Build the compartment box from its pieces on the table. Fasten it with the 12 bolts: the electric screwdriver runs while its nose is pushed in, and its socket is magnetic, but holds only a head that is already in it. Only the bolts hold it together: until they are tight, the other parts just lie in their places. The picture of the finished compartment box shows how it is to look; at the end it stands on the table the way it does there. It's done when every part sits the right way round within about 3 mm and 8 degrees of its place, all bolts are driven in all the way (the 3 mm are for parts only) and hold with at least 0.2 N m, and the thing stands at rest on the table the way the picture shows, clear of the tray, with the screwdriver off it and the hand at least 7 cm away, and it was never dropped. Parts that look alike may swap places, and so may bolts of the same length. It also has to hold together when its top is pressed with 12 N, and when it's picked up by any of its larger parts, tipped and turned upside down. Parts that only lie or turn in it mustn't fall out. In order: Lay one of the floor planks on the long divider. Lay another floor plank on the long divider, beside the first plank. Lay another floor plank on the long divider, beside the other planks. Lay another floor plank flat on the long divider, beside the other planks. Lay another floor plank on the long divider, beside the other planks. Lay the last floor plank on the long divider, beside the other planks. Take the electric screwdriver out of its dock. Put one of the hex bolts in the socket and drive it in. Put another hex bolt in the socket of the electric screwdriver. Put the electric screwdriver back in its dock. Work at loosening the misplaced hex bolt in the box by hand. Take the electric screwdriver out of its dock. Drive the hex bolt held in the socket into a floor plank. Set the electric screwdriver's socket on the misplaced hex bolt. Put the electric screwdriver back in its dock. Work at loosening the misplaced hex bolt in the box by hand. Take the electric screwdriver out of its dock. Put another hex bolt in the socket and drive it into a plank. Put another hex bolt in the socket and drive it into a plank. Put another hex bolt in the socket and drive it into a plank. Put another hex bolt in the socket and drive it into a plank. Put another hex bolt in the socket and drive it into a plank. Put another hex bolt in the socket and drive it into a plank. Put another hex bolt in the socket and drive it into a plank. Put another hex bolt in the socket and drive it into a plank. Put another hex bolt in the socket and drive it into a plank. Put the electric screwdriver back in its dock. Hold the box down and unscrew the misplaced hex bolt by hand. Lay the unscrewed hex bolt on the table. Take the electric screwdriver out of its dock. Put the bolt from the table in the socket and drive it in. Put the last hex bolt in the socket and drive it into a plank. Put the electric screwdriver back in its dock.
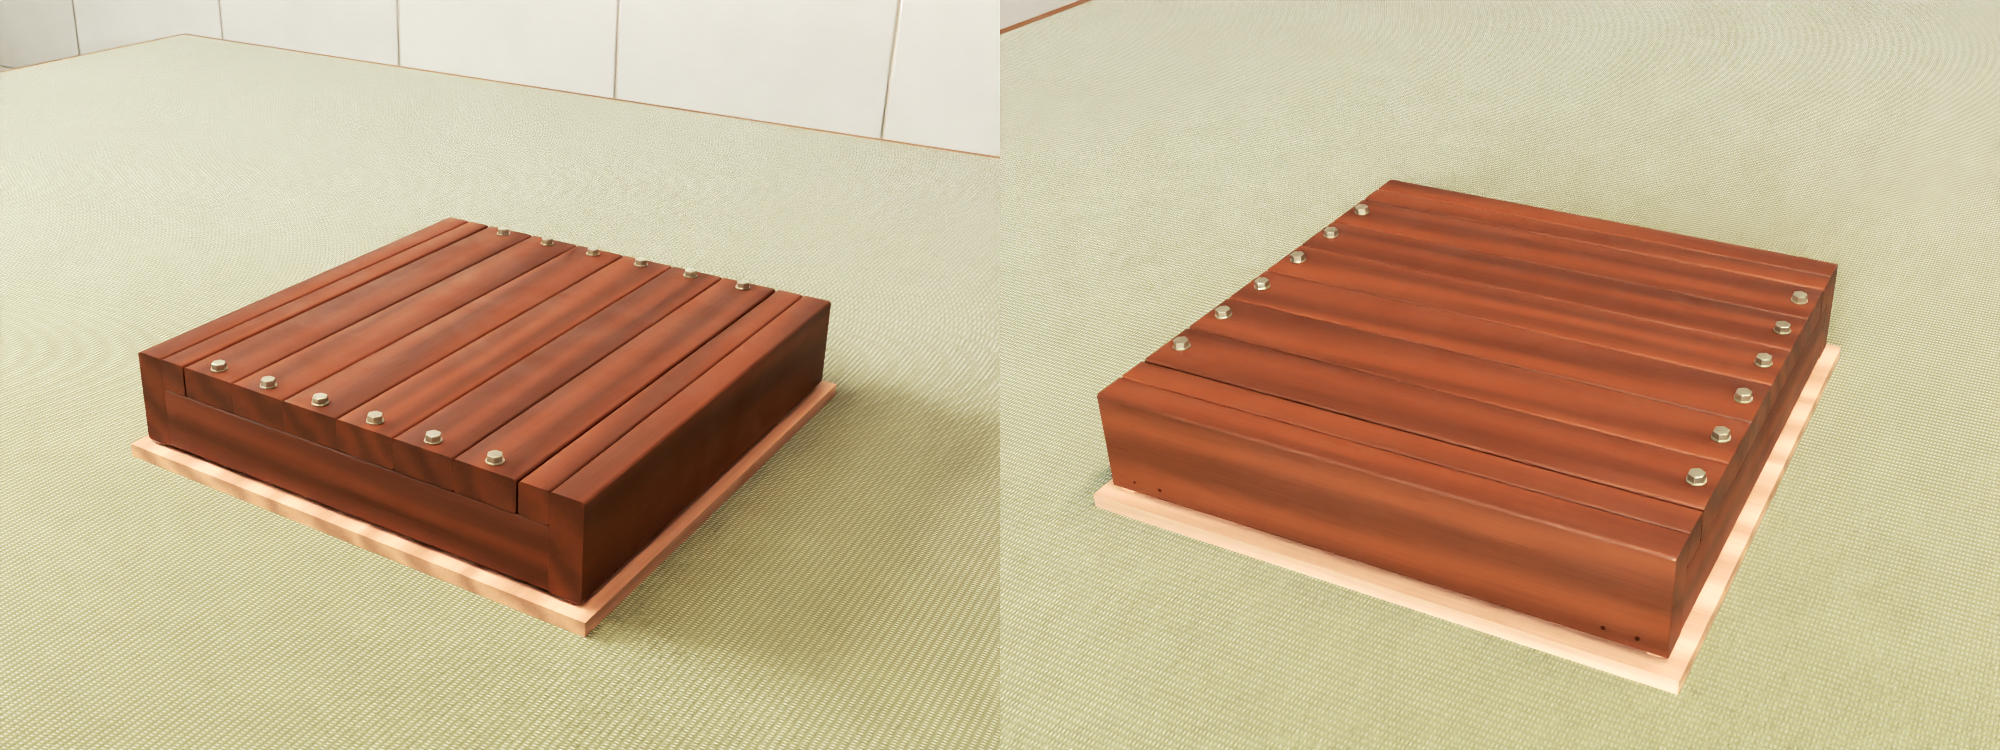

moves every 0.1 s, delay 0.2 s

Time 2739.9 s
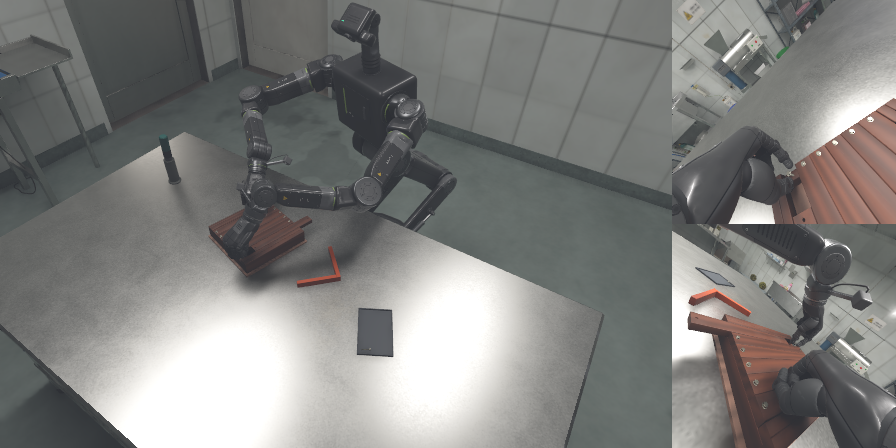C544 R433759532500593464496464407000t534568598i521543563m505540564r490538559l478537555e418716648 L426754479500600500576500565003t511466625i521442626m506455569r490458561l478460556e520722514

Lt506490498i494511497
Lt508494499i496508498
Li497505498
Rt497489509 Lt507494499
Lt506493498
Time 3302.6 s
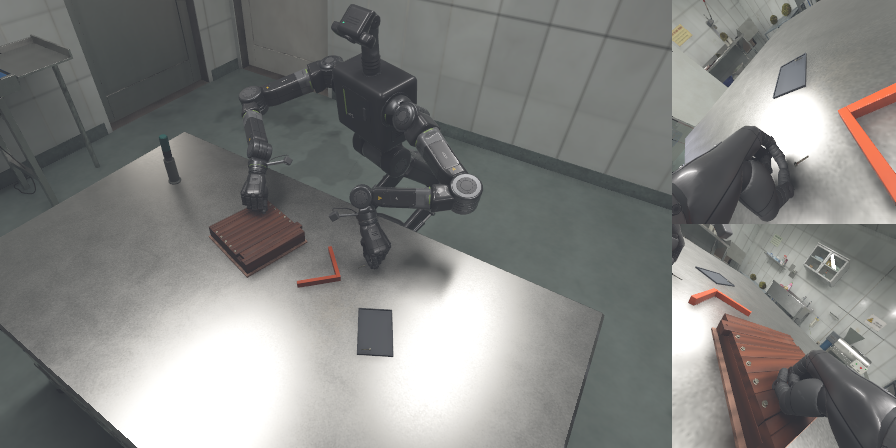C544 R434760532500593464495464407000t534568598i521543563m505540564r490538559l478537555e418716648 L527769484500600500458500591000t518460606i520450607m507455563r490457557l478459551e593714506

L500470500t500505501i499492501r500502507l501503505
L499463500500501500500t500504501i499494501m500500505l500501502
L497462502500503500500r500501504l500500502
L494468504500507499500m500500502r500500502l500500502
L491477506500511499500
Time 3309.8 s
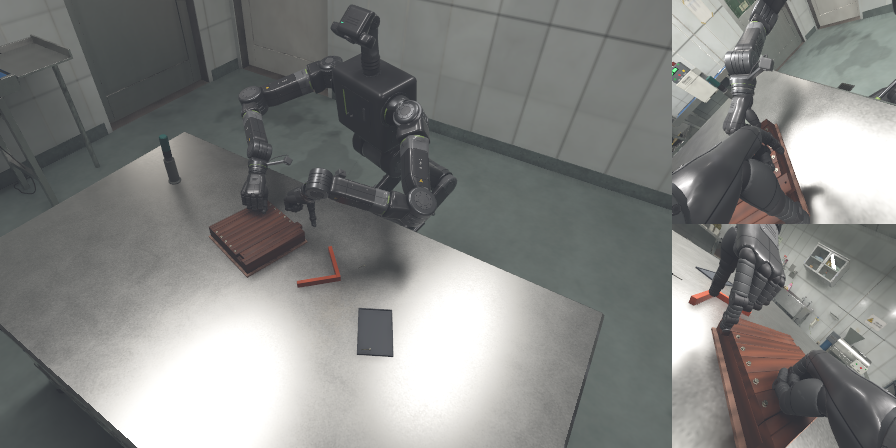C544 R434760532500593464495464407000t534568598i521543563m505540564r490538559l478537555e418717648 L471748520499600500565500424059t515508624i515413625m507456574r490460566l479461559e559724502

Li500505500
Li500505500
Li500505500
Li500505500
Li500505500
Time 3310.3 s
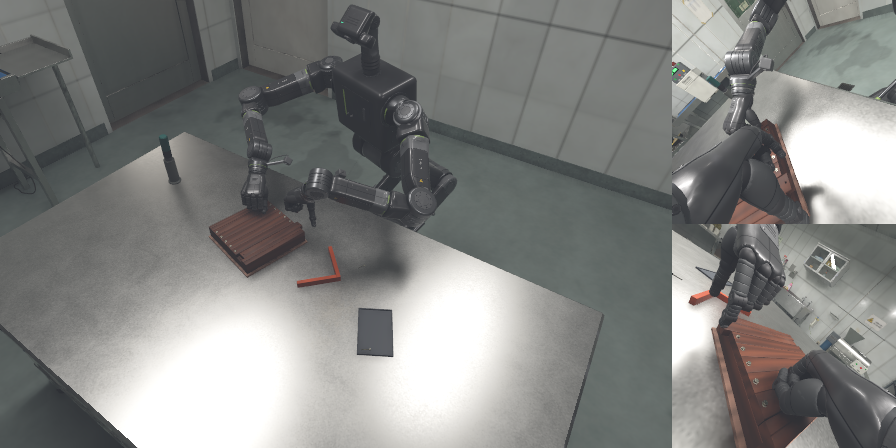C544 R434760532500593464495464407000t534568598i521543563m505540564r490538559l478537555e418717648 L471748520499600500565500424055t515508624i515420625m507456574r490460566l479461559e559724502

Li500505500
Li500505500
Li500505500
Li500505500
Li500505500
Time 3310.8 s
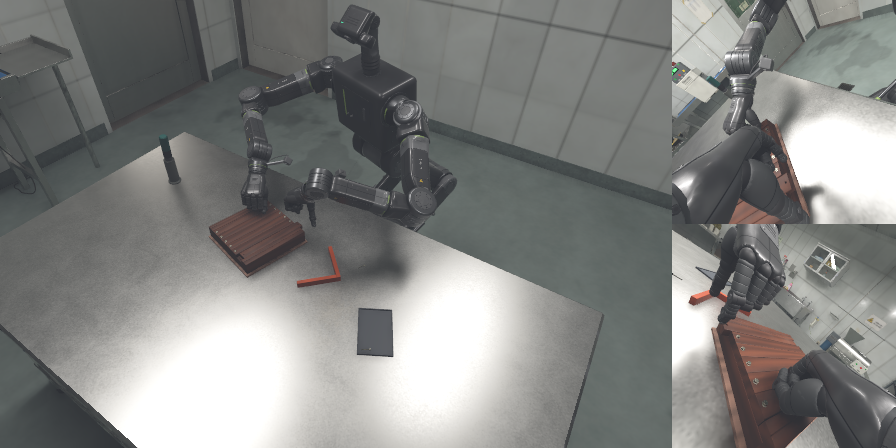C544 R434760532500593464495464407000t534568598i521543563m505540564r490538559l478537555e418717648 L471748520499600500565500424051t515508624i515429625m507456574r490460566l479461559e559724502

Li500505500
Li500505500
Li500505500
Li500505500
Li500505500
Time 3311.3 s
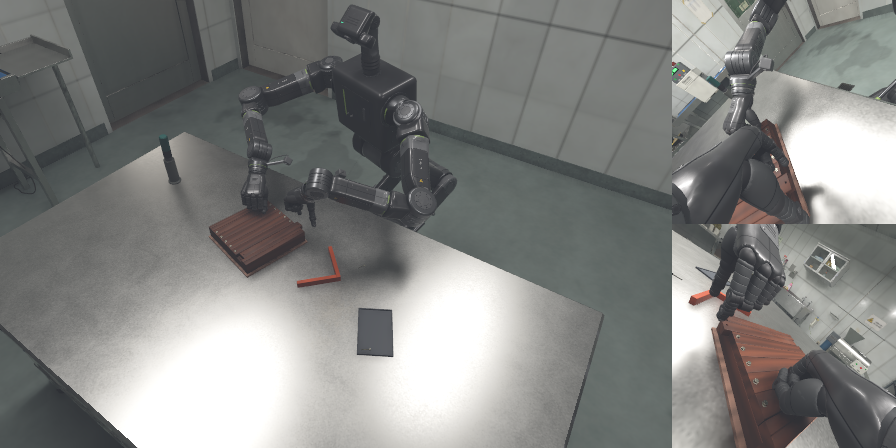C544 R434760532500593464495464407000t534568598i521543563m505540564r490538559l478537555e418717648 L471748520499600500565500424047t515508624i515437625m507456574r490460566l479461559e559724502

Lt500496501i500503499
Lt500490502i501507498m500500497r500500497l500500498
Li501506498l501500497
Lm500500497r500500497
Lt500497500m500500497r500500497l501499497
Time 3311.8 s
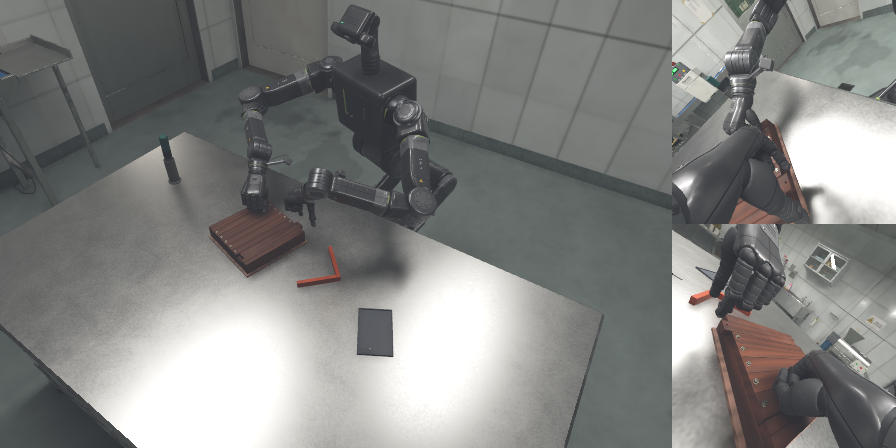C544 R434760532500593464495464407000t534568598i521543563m505540564r490538559l478537555e418717648 L471748520499600500565500424039t515504625i516444625m507456573r490460565l479461559e559724502

Lm500500497r500500497
Lm500500497r500500497l500500498
Lt500499500i500501500m500500497r500499497l500500498
Lm500500497l500500498
Lm500500497r500499498l500499498
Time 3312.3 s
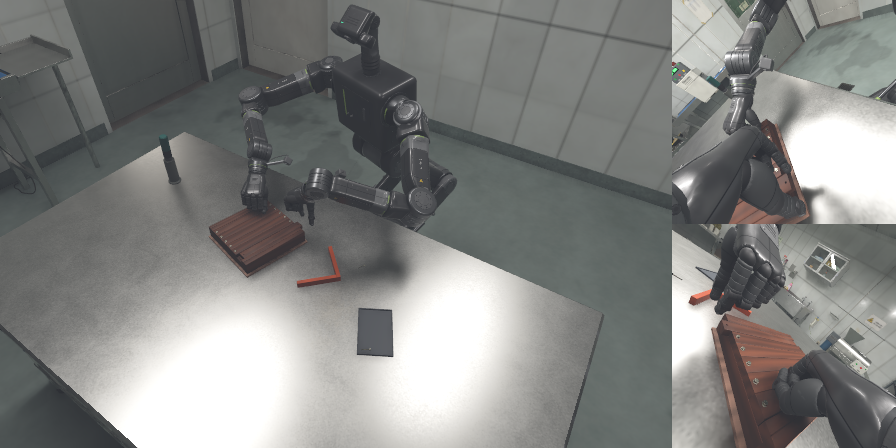C544 R434760532500593464495464407000t534568598i521543563m505540564r490538559l478537555e418717648 L471748520499600500565500424030t515497626i517448623m507456568r490460560l479460555e559724502

Rt499487509 Lt500499500i500501500r500499498
Lm500499498l500499499
Lr500499499
hold
hold
hold
Rt498488510
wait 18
Rt498489510
hold
hold
hold
hold
hold
hold
hold
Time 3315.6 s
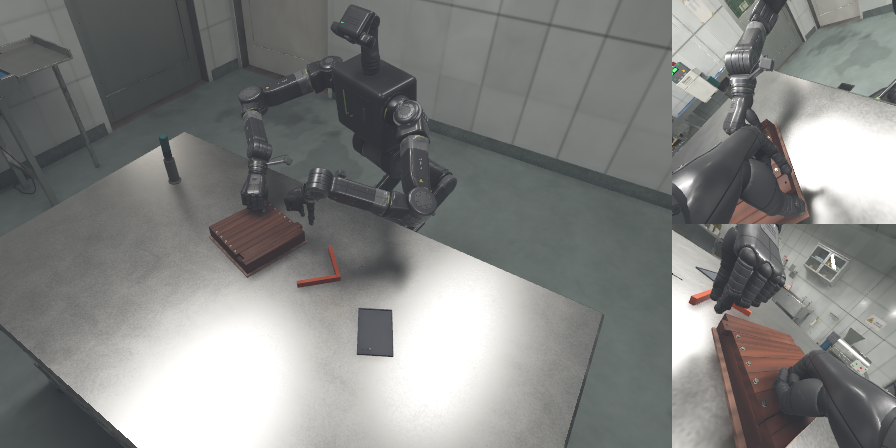C544 R434760532500593464496464407000t534568598i521543563m505540564r490538559l478537555e418717648 L471748520499600500565500424028t515495626i517450623m507455563r490458557l478459552e559724502

hold
Rt498488509
hold
L497499497
L493496492500501499500
L486495483
L477497473
L472499465
L470499462e466488502
L472500463499501500500
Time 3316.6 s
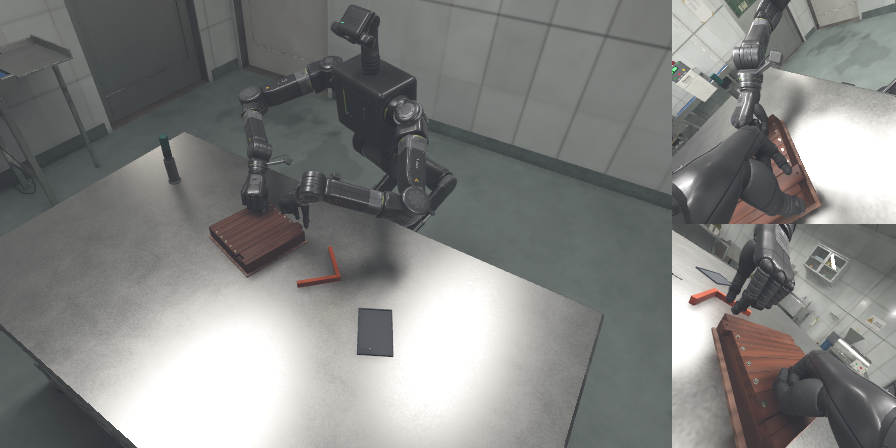C544 R434760532500593464495464407000t534568598i521543563m505540564r490538559l478537555e418717648 L466747514500600500565500424028t515495626i517450623m507455563r490458557l478459552e552723502

L473501466
L478504473
L486506482
L493508490
L498507496
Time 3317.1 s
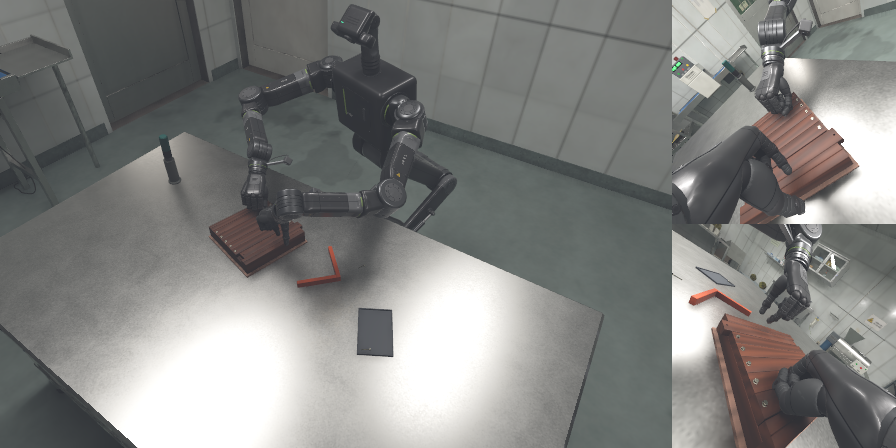C544 R434760532500593464496464407000t534568598i521543563m505540564r490538559l478537555e418716648 L454747497500600500564500423028t515495626i517450623m507455563r490458557l478459552e534717504

L500505499
hold
hold
hold
hold
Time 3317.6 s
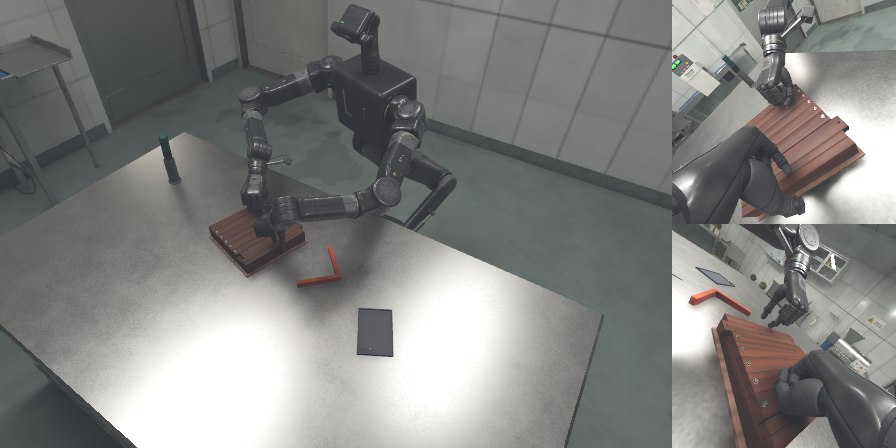C544 R434760532500593464496464407000t534568598i521543563m505540564r490538559l478537555e418716648 L451751493500600499564499423028t515495626i517450623m507455563r490458557l478459552e532717505

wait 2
L500501501
L500502501
L500503501
hold
Rt499488510 L499502500
L499502500
hold
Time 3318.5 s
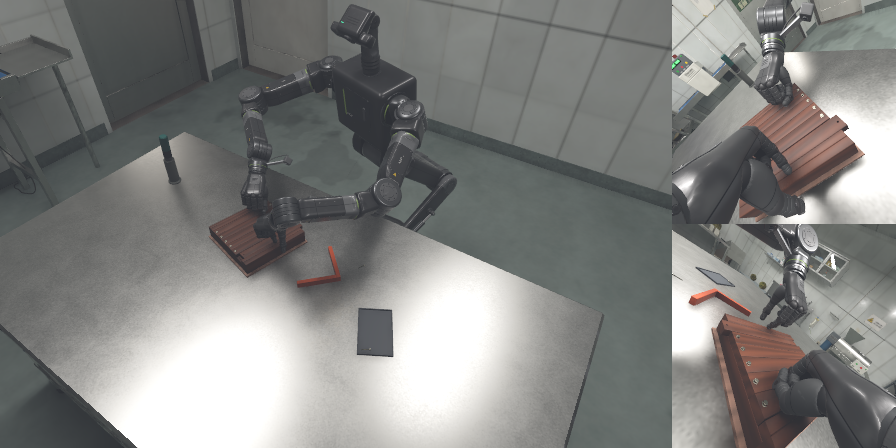C544 R434760532500593464496464407000t534568598i521543563m505540564r490538559l478537555e418716648 L451752493500600499564499423028t515495626i517450623m507455563r490458557l478459552e533718505

hold
L500500501
hold
L500500500
Rt498488509
hold
L499500501
L499501502
L498501502
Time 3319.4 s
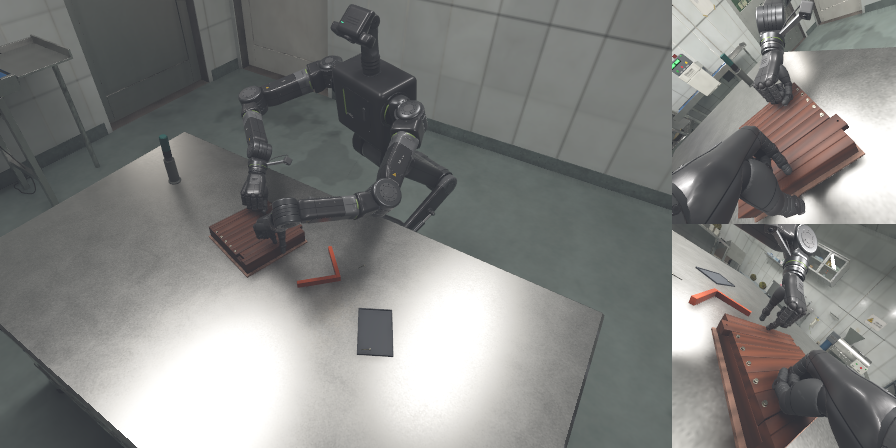C544 R434760532500593464496464407000t534568598i521543563m505540564r490538559l478537555e418716648 L451753493500600499564499423028t515495626i517450623m507455563r490458557l478459552e532718505

Rt498488510 L498501503
L498501503
L498501503
L497501503
L497501503
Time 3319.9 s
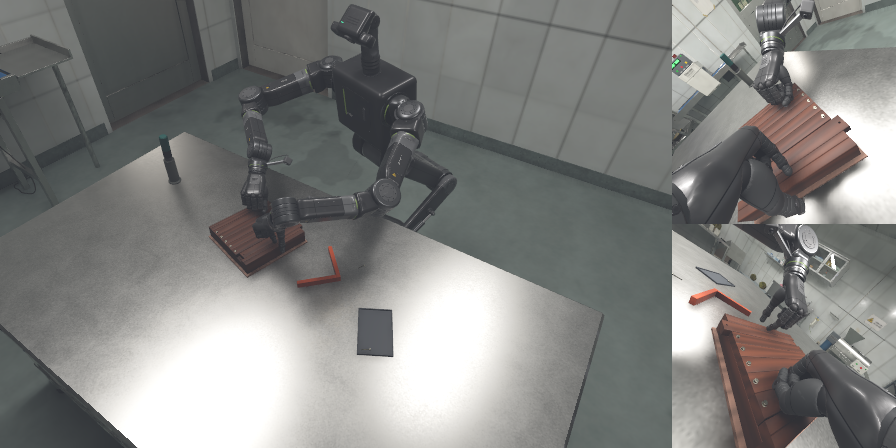C544 R434760532500593464496464407000t534568598i521543563m505540564r490538559l478537555e418716648 L450753494500600499564499423027t515495626i517452623m507455563r490458557l478459552e532718505

L497501503
hold
L498501502
L498501502
hold
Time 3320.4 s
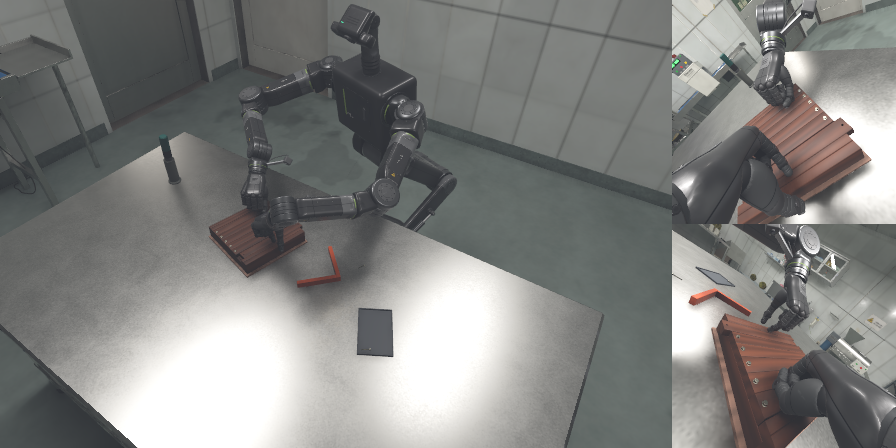C544 R434760532500593464496464407000t534568598i521543563m505540564r490538559l478537555e418716648 L449753495500600499564499423026t515495626i518453622m507455563r490458557l478459552e531718506

hold
hold
hold
Le493513508
L500498501
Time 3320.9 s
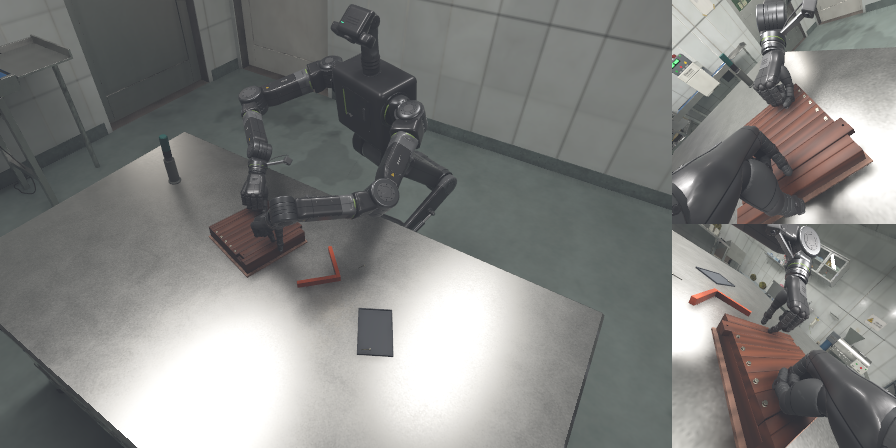C544 R434760532500593464495464407000t534568598i521543563m505540564r490538559l478537555e418716648 L449753496500600499564499423027t515495626i518453622m507455563r490458557l478459552e531719506

L500495501
L501491502
L503490504
L507491509
L514494516
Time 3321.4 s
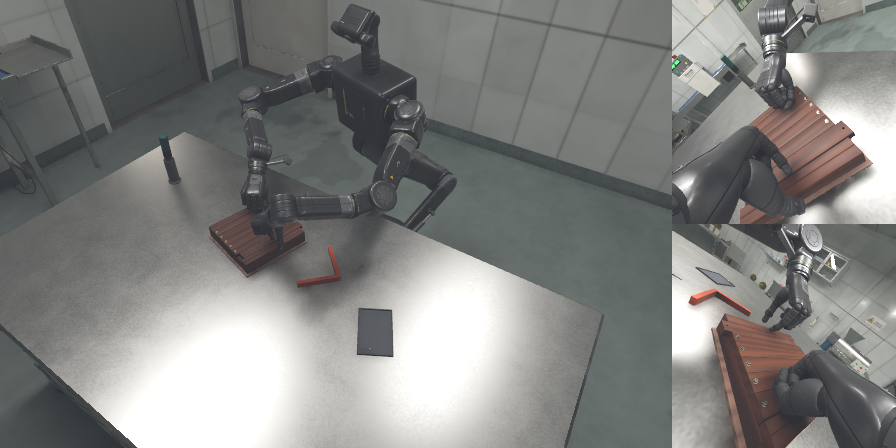C544 R434760532500593464496464407000t534568598i521543563m505540564r490538559l478537555e418716648 L449751496500600499564499423028t515495626i517451623m507455563r490458557l478459552e529721507

L520497521
L523500525
L523500526
L523500528
L523500527
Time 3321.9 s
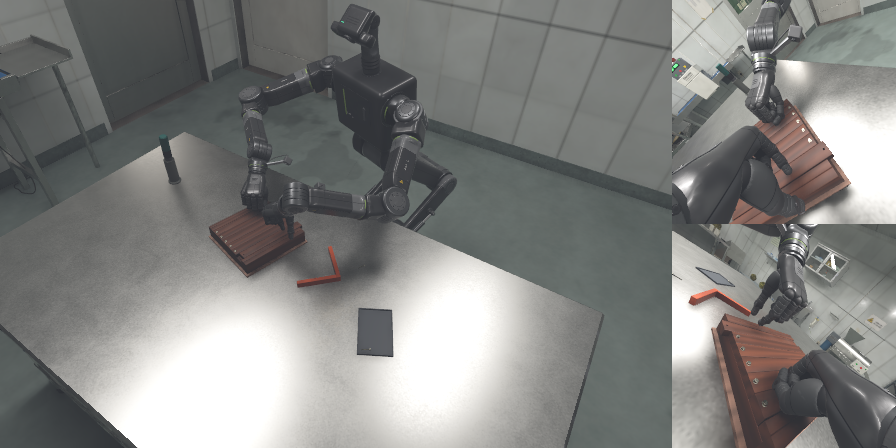C544 R434760532500593464496464407000t534568598i521543563m505540564r490538559l478537555e418716648 L458749506500600499564499423028t515495626i517451623m507455563r490458557l478459552e539726506

L523500527
L520502523
L514505516
L508510509
L503513504
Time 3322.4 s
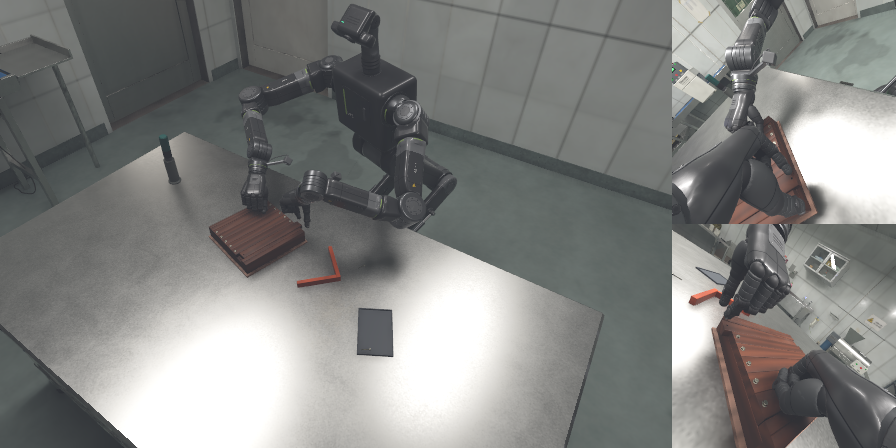C544 R434760532500593464496464407000t534568598i521543563m505540564r490538559l478537555e418716648 L468749518500600499564499423028t515495626i517451623m507455563r490458557l478459552e552731505

L501513500
Rt498487510 L500510499
L499507500
hold
hold
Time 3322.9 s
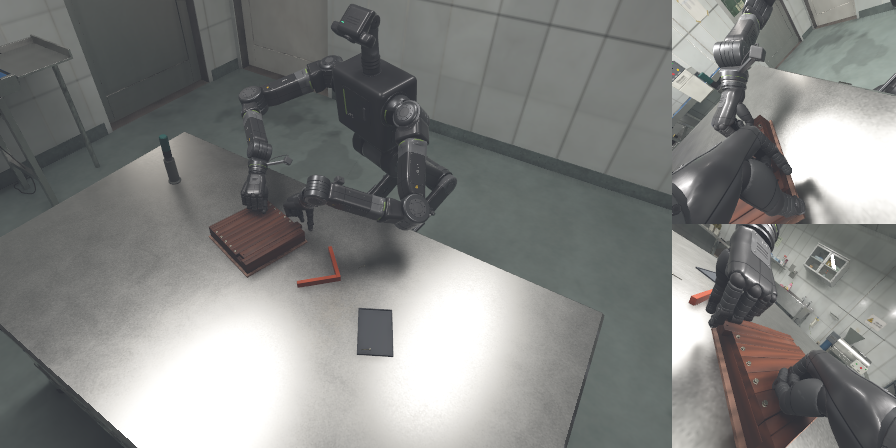C544 R434760532500593464495464407000t534568598i521543563m505540564r490538559l478537555e418716648 L471755521500600499564499423028t515495626i517451623m507455563r490458557l478459552e556733506

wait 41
Lt501496500i501503499m500500501
Lt501486499i502511494r500500501l500500501
Lt501477498i504518490r499500500
Lt501479497i503514492m500500499l500500499
Lt501478494i501506497r500499499
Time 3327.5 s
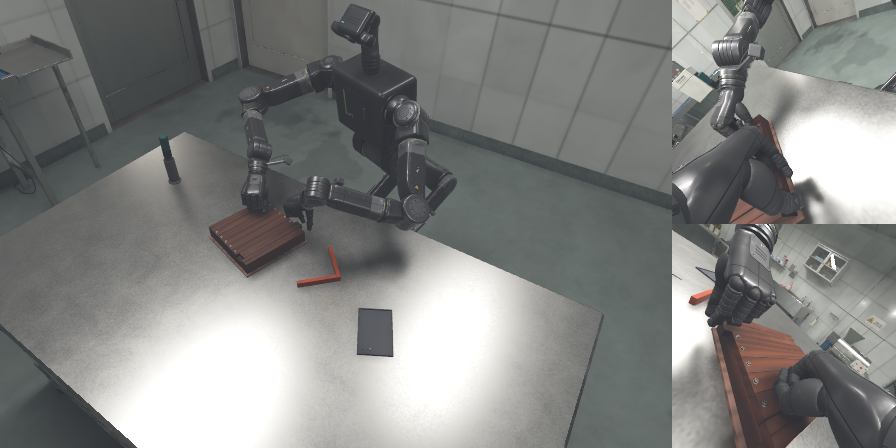C544 R434760532500593464495464407000t534568598i521543563m505540564r490538559l478537555e418716648 L470756521500600499564499423015t516486626i519459619m507455564r490458557l478459552e556734507

Lt501483494i500501500r500499499
hold
Lt502485495i501503498
Lt502485495l500499500
Lm500500499
Lt501487496i500503498
Lt501494498i499492503m500501502r500501502l500501501
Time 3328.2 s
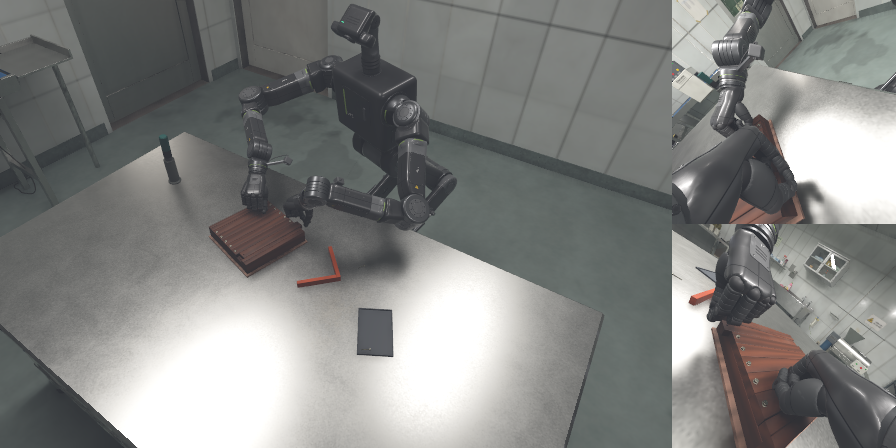C544 R434760532500593464495464407000t534568598i521543563m505540564r490538559l478537555e418716648 L470756521500600499564499423000t515472623i520464617m507455563r490457556l478459551e556734507

Lt500508501i496473508m499501506r500502505l501502505
Lt500519502i496455508m499501510r500501506l501502505
Lt500520502m500500509r500501504
Li499479501l500500502
Lm500500502r500500502l500500502
Lr500500502
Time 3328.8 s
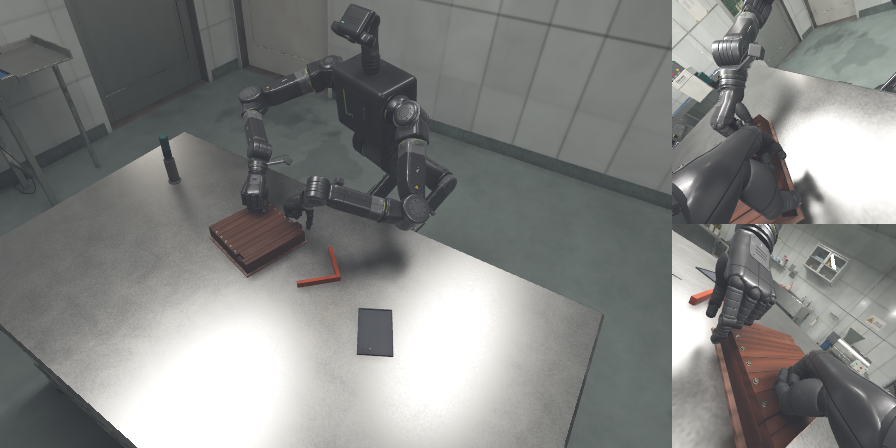C544 R434760532500593464495464407000t534568598i521543563m505540564r490538559l478537555e418716648 L470756521500600499564499423035t515488625i516420625m506456573r490459562l478460556e556734507

Lr500500502l500500502
Lr500500502
hold
Lr500501501l501501501
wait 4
Lt500495500i500503500
hold
Li500503500
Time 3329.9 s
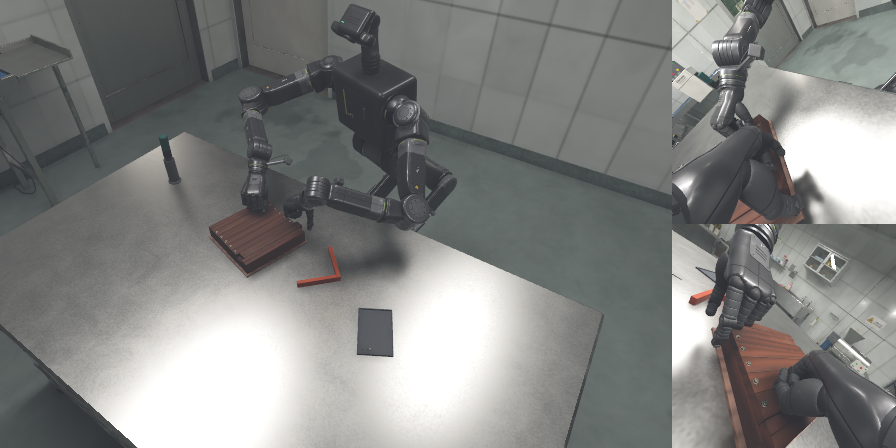C544 R434760532500593464495464407000t534568598i521543563m505540564r490538559l478537555e418716648 L470756521500600499564499423040t515491624i515416626m506456574r490460566l479461560e556734507

Lt500497500i500504500
Lt500497500i500505500
Lt500497500i500505500
Lt500496500i500506500
Lt500496500i500506500
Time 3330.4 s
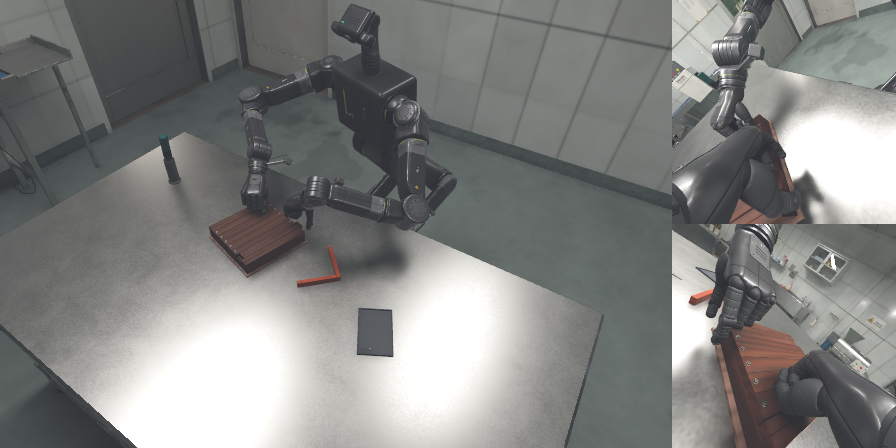C544 R434760532500593464495464407000t534568598i521543563m505540564r490538559l478537555e418716648 L470756521500600499564499423031t515485624i515422626m506456574r490460566l479461560e556734507

Lt500496500i500507500
Lt499496500i499507500
Lt499496500i499507500
Lt500496500i500507500
Lt500495500i501508500
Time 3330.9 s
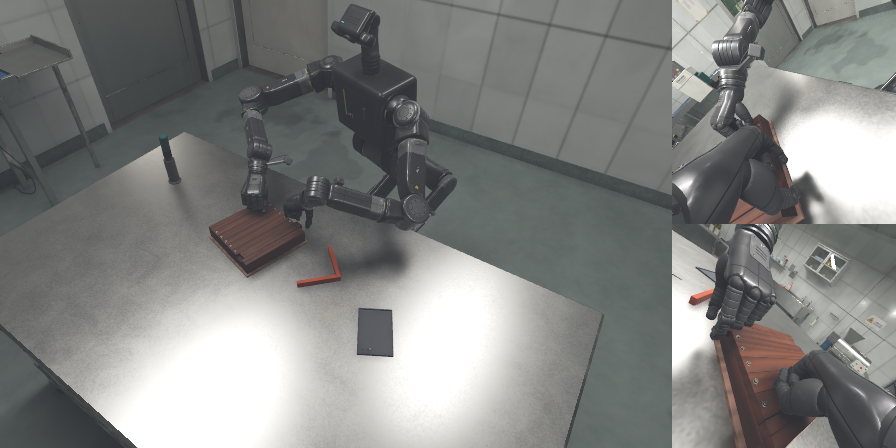C544 R434760532500593464495464407000t534568598i521543563m505540564r490538559l478537555e418716648 L470756521500600499564499423020t515479625i515431626m506457574r490460566l479461560e556734507

Lt500495500i501508500
Lt500495500i501506499
Lt500495500
Lt500495500
Lt500494500
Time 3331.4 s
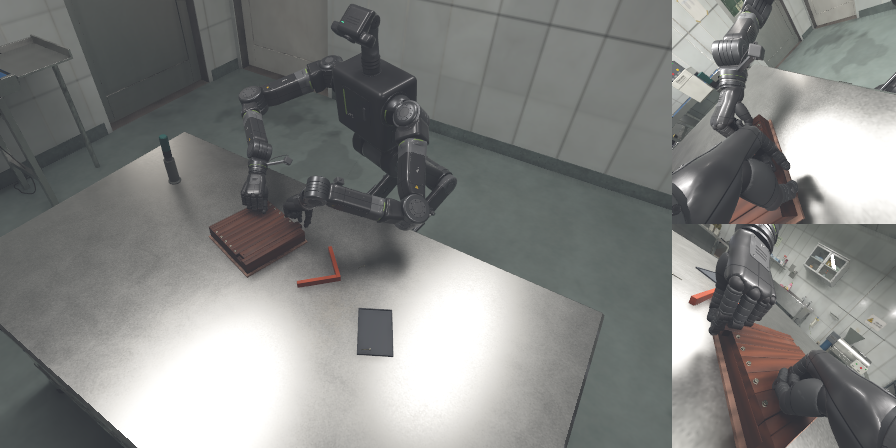C544 R434760532500593464495464407000t534568598i521543563m505540564r490538559l478537555e418716648 L470756521500600499564499423008t515472625i516443626m506457574r490460566l479461560e556734507

Lt500494500
Lt500497499i500501500
Lt501493498i501506498m500500499r500500499l500500499
Lt501490496i502511496m500500497r500500497l500500497
Rt499487510 Ll501500497
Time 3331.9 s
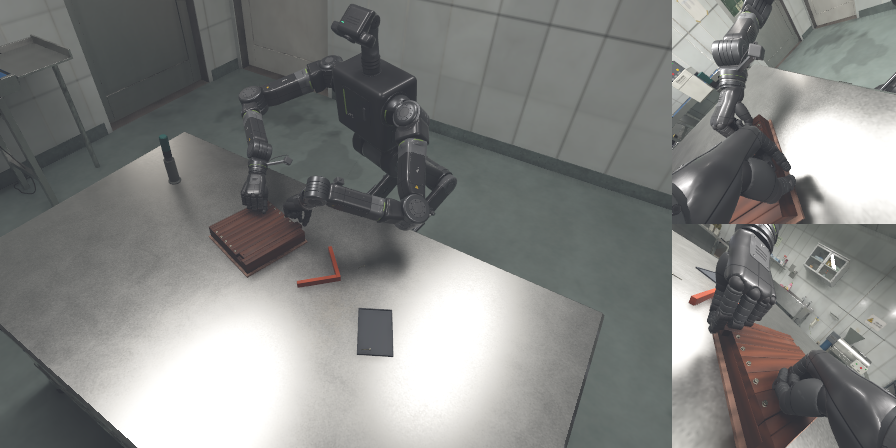C544 R434760532500593464495464407000t534568598i521543563m505540564r490538559l478537555e418716648 L470756521500600499564499423000t515465625i516444625m506457574r490460566l479461560e556734507

Lt500494498i501506498m500500497r500500497
Lm500500497r500500497l501499497
Lm500500497r500500497
Lm500500497r500500497l500500498
Lt499502502i498494502m500500505r500501503l500501502
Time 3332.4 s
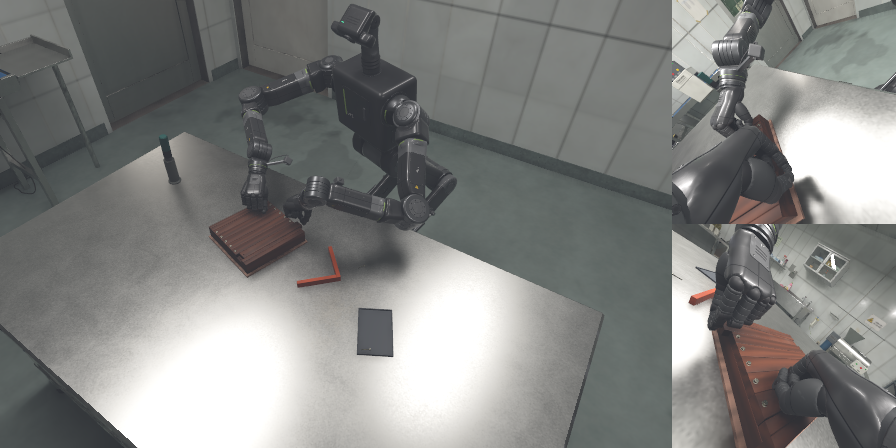C544 R434760532500593464495464407000t534568598i521543563m505540564r490538559l478537555e418716648 L470756521500600499564499423000t516460623i517449624m506456570r490460562l480461556e556734507

L499500499r500500504
L497500498t500502501l500500503
Rt498487510 L496500497t500501500i500499500m500500502r500500502l500500502
L495500497r500500502l500500502
L496500498l500500502
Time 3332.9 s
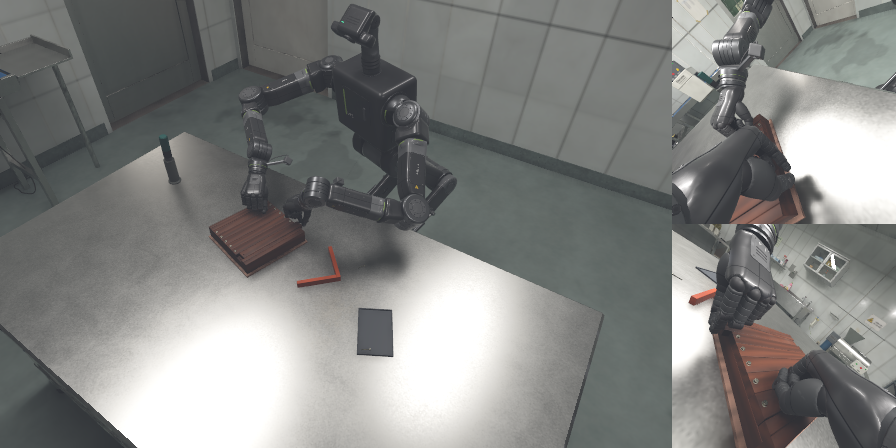C544 R434760532500593464495464407000t534568598i521543563m505540564r490538559l478537555e418716648 L470756520500600499564499423000t515462625i516444626m506457574r490460564l479461557e555734507

L497499498r500499501
L497499498
L497499498
L497500498
L497500498
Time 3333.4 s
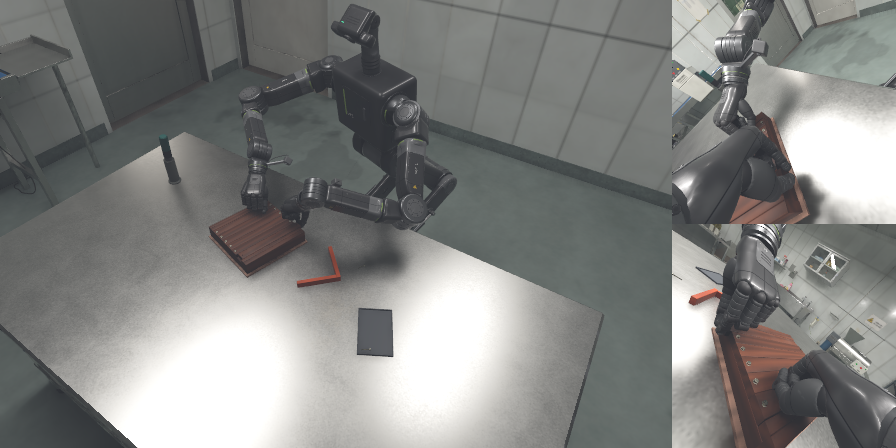C544 R434760532500593464495464407000t534568598i521543563m505540564r490538559l478537555e418716648 L468756519500600499564499423000t515463624i516444625m506457574r490460566l479461559e554733507

L497500499
R500517502t500491507 L498500499
L499500499
Rt500491508
Rt501490509
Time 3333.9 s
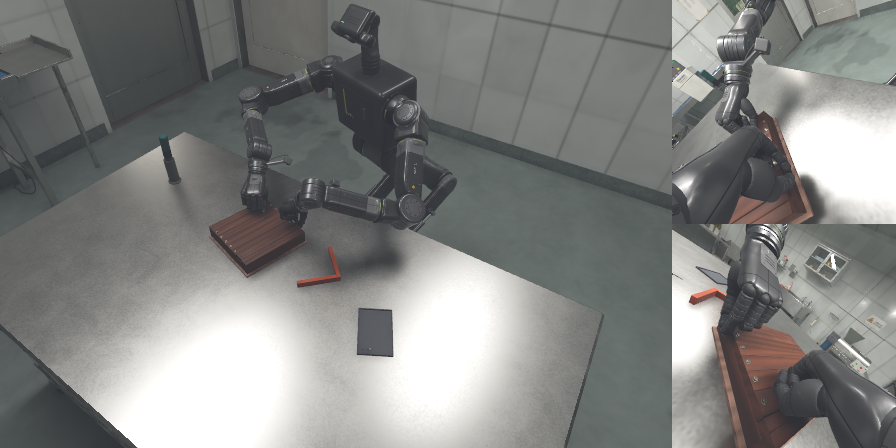C544 R433760532500593464496464407000t533567599i521542564m505540564r490538559l478537555e418716648 L467756518500600499564499423000t515463624i516444625m506457574r490460566l479461559e552733507

hold
hold
R500517501
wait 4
Rt501488509
hold
hold
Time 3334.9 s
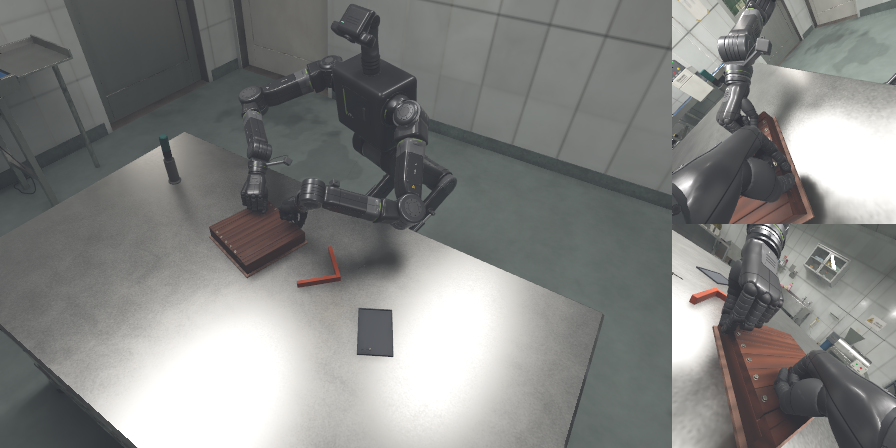C544 R433760532500593464496464407000t534568598i521542564m505540564r490538559l478537555e418717648 L467756518500600499564499423000t515463624i516444625m506457574r490460566l479461559e552733507

hold
R500517502t500487509
hold
hold
hold
Rt500486510
hold
hold
hold
hold
Rt500486511
hold
hold
hold
hold
Rt500485511
hold
hold
hold
hold
hold
hold
hold
hold
hold
hold
hold
Rt499485511
hold
hold
hold
hold
hold
hold
Rt500485511
hold
hold
hold
hold
hold
hold
hold
hold
hold
hold
hold
hold
hold
hold
Rt501485511
hold
hold
hold
hold
hold
Rt500485511
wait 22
Rt499485511
hold
hold
hold
hold
Rt500485511
hold
hold
L500500501
L502500501
L503500499
L503500498
L503501497
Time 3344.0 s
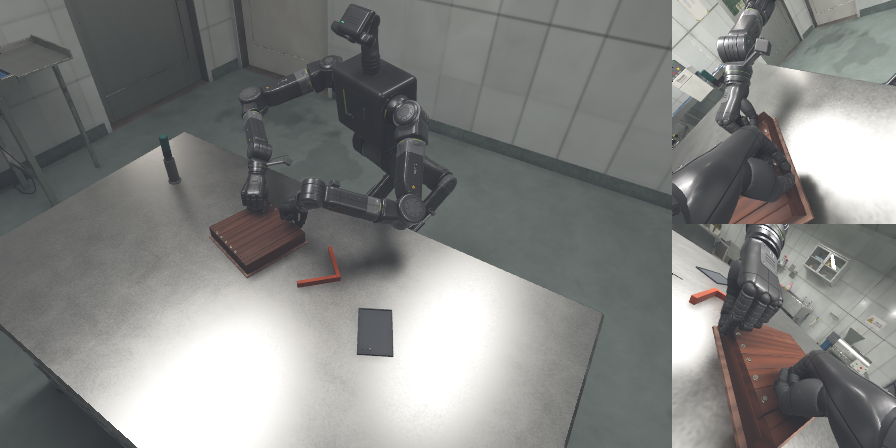C544 R434760532500593464496464407000t534568598i521542564m505540564r490538559l478537555e418717648 L468756518500600499564499423000t515463624i516444625m506457574r490460566l479461559e553733507

L503501497
L501501497
L500500497
L499500498
L498500499
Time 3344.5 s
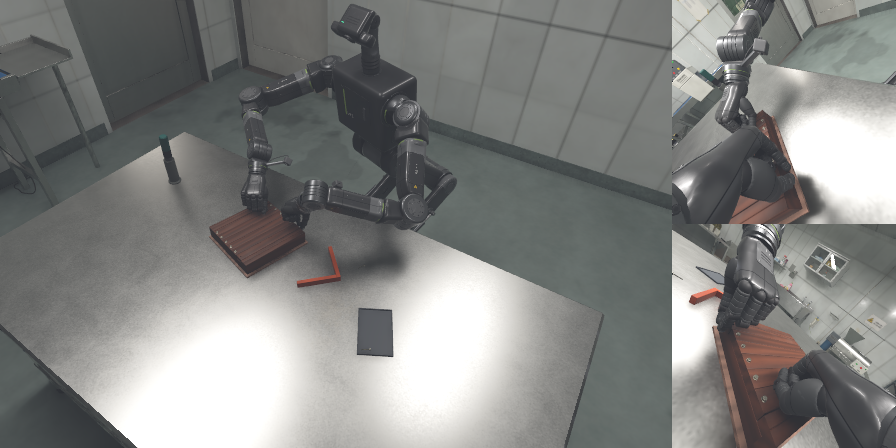C544 R434760532500593464496464407000t534568598i521542564m505540564r490538559l478537555e418717648 L469756517500600499564499423000t515463624i516444625m506457574r490460566l479461559e554733506

L498501499
L498500499
L498500499
hold
Rt501485511
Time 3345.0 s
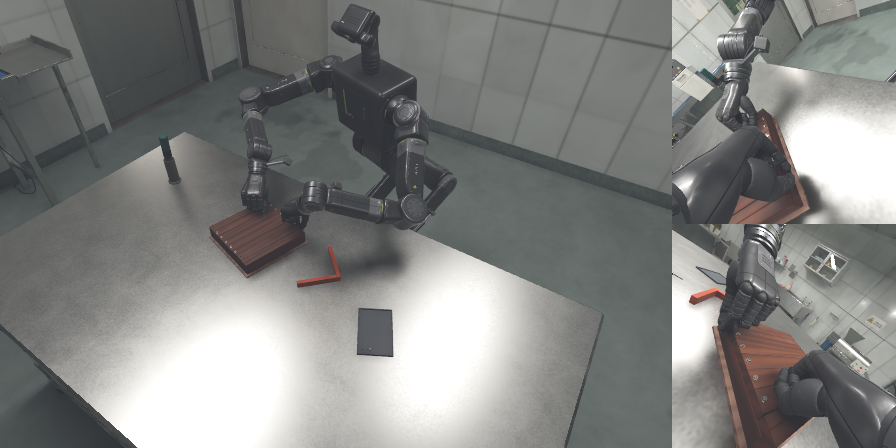C544 R434760532500593464496464407000t534568598i521542564m505540564r490538559l478537555e418717648 L469756516500600499564499423000t515463624i516444625m506457574r490460566l479461559e554733507

hold
hold
hold
hold
hold
Rt500485511
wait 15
Rt499485511
hold
hold
hold
hold
hold
hold
Rt500485510
hold
hold
hold
hold
Rt500486511
hold
hold
hold
hold
hold
hold
hold
hold
Rt500487511
hold
hold
hold
Lt500502500i500497500
R499514503 L501499502t500505500i499495500
R499509503 L504496503
R499501503t500487510 L505489504
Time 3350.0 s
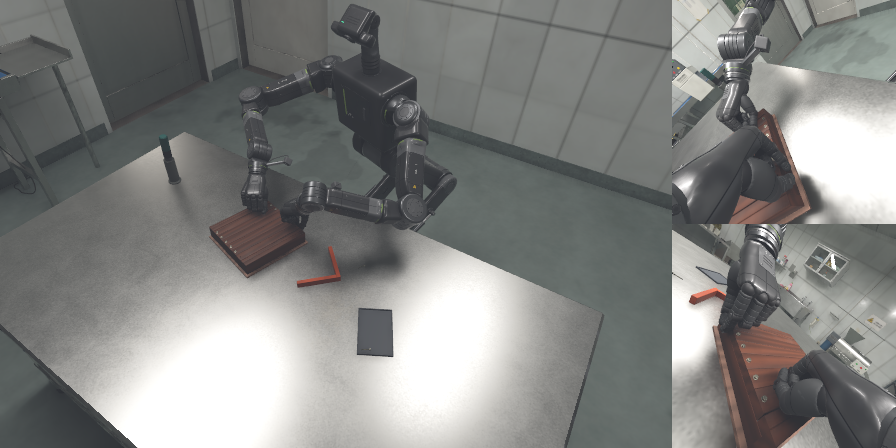C544 R434760532500593464496464407000t534568598i521542564m505540564r490538559l478537555e418717648 L468756516500600499564499423000t515463624i516443625m506457574r490460566l479461559e554733507

R499492503 L505480505
R499479504t500489507 L504469505i500499500
R500467503t500492504 L503460504500499500500
R500458501t500505498 L503457501500497501500
R501458501t500508496e496473498 L503460498501494501500
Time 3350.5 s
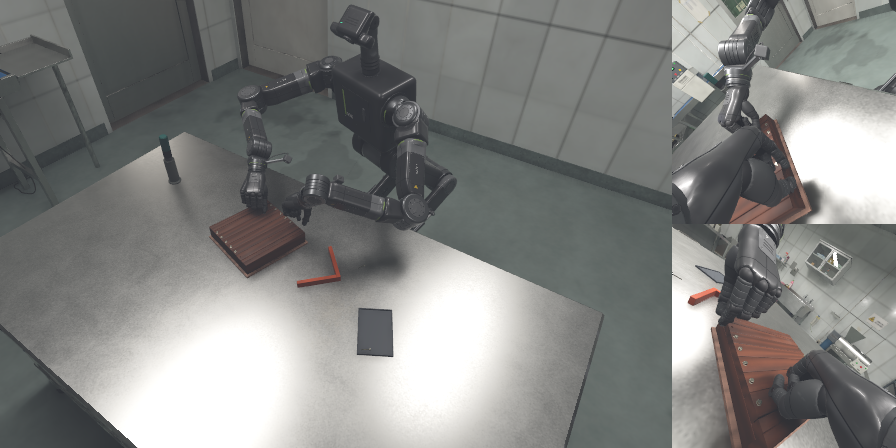C544 R433756532499594466495466406000t534557607i521542564m505540564r490538559l478537555e417714648 L470749517500600499564499423005t515467624i515439625m506457575r490460566l479461559e554731505

R500465501t500509495 L504466495501490502500
R500475501 L505473494501486503500
R500487501 L507478493501483504500
R501494501 L507481492501482505500
L507483492501481505500e523493496
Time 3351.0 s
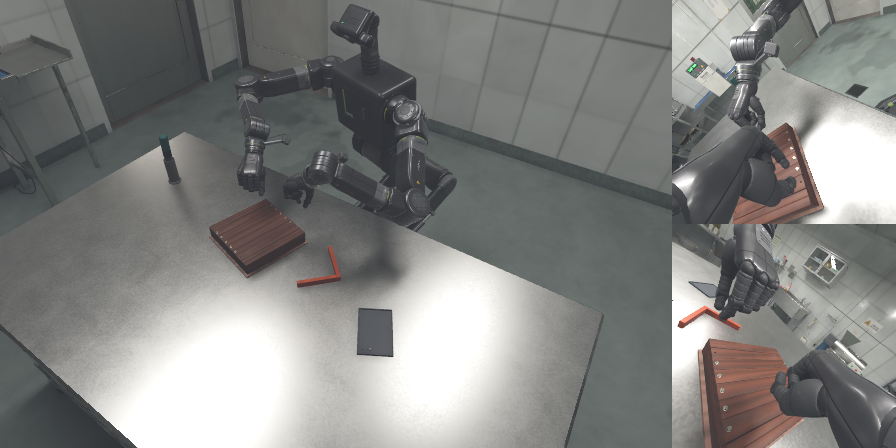C544 R433739532498594466496466406000t534563603i521542564m505540564r490538559l478537555e415703648 L472732516498600500572502431005t515468624i516439625m506457575r490460566l479461559e555724502

L508482492501481505500
L508481492501481505500
L507481491501481505500
L507483492501482505500
L507483492501482505500
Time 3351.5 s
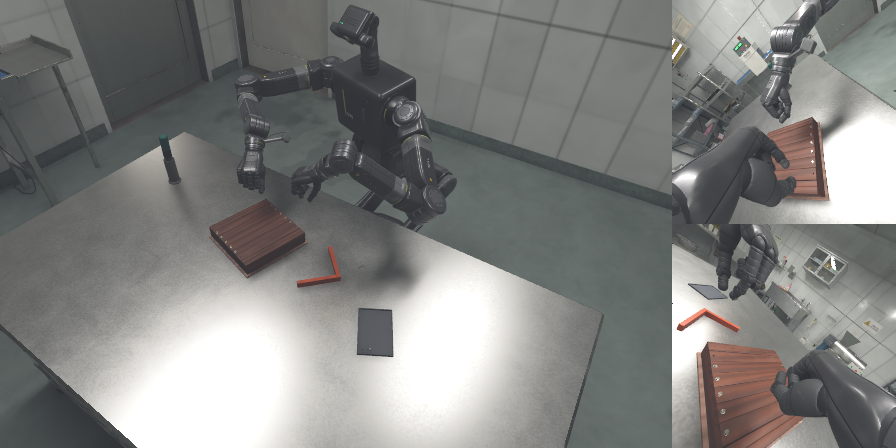C544 R433737532498594466496466406000t534564603i521542564m505540564r490538559l478537555e415703648 L476721510488599499592511461005t515468624i516439625m506457575r490460566l479461559e566720501

L507482492501481505500
L507481492501481505500
L506481492501481505500
L506482492501481505500
L506482492501481505500
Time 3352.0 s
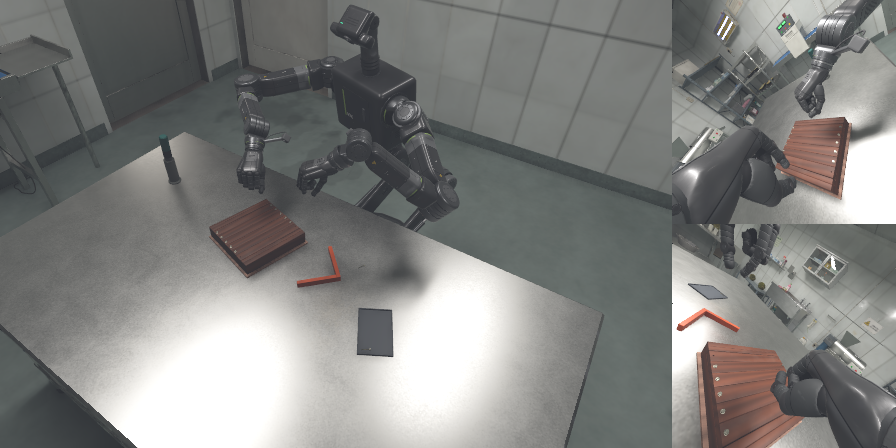C544 R433737532498594466496466406000t534564603i521542564m505540564r490538559l478537555e415703648 L479712505480598496598520494005t515468624i516439625m506457575r490460566l479461559e575716501

L507482492501482505500
L506483493501483504500
L505486494500485503500
L503489496500489503500
L502492498500493502500
